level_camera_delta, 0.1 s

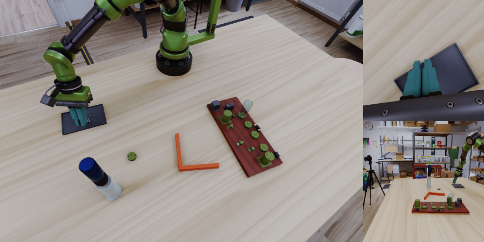R -304 544 355, 0 95 -31, -100 0 0, 6. Camera 588, 6 83 56, 100 -7 0

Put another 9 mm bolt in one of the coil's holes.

R534487485481491499494
